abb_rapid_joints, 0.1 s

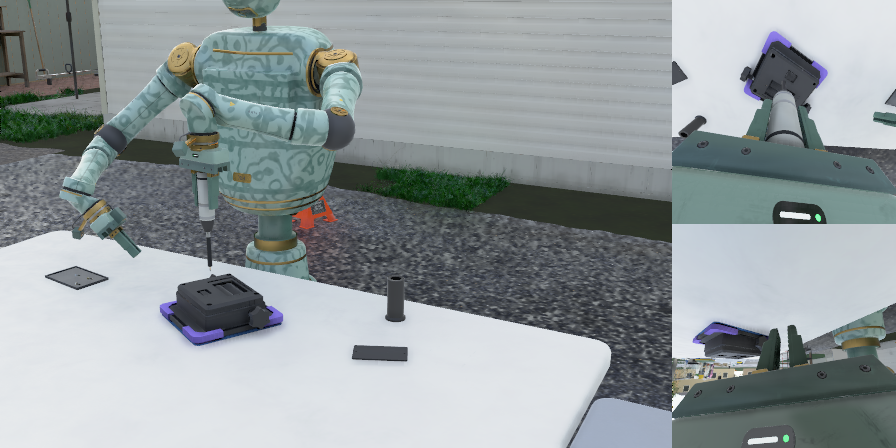R joints 36 40 -53 82 120 -89 103, 390 -171 89, -25 62 -74, -85 -51 -14, 12. L joints 73 31 -65 92 119 -130 93, 500 167 291, 1 -1 -100, -14 -99 0, 34. Torso joints 407. Base. Camera 1791 1244 742, -83 -48 -29, -50 87 -1
T_ROB_R: MoveAbsJ [35.8,40.4,-52.8,82.0,119.6,-89.2,103.2], vmax, fine, tool0;
T_ROB_R: g_MoveTo 12.1;
T_ROB_L: MoveAbsJ [73.5,31.4,-65.3,92.2,118.9,-129.5,93.1], vmax, fine, tool0;
T_ROB_L: g_MoveTo 33.9;
Set_torso [407.4];
Set_base [0.0,0.0,0.0];

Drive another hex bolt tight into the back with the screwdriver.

T_ROB_R: MoveAbsJ [38.7,43.4,-54.9,83.0,111.2,-91.7,101.8], vmax, fine, tool0;
T_ROB_R: g_MoveTo 10.0;
T_ROB_L: MoveAbsJ [72.9,29.6,-61.6,82.4,115.3,-130.0,79.2], vmax, fine, tool0;
T_ROB_L: g_MoveTo 0.0;
Set_base [0.0,-0.1,0.0];
